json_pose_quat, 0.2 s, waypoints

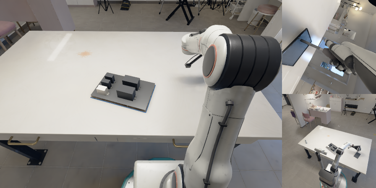R 574 -343 145, -54 -78 -32, 83 -56 -5, 0, tips 92 135 113, 31 45 96, 8 45 81, -17 45 71, -41 60 63. Base. Head 0 50. Camera 19 156 592, 64 0 -77, 0 -100 0
{"arm": {"position": [0.574, -0.343, 0.145], "rotation": [0.256, 0.711, 0.395, -0.522], "gripper": 0.000, "thumb": [0.092, 0.135, 0.113], "index": [0.031, 0.045, 0.096], "middle": [0.008, 0.045, 0.081], "ring": [-0.017, 0.045, 0.071], "little": [-0.041, 0.060, 0.063]}, "base": [0.000, 0.000, 0.000], "head": [0.000, 0.874]}

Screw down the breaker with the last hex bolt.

{"arm": {"position": [0.581, -0.340, 0.145], "rotation": [0.229, 0.731, 0.352, -0.538], "thumb": [0.091, 0.136, 0.114], "index": [0.031, 0.045, 0.092], "middle": [0.008, 0.049, 0.081], "ring": [-0.017, 0.047, 0.069], "little": [-0.041, 0.059, 0.064]}}
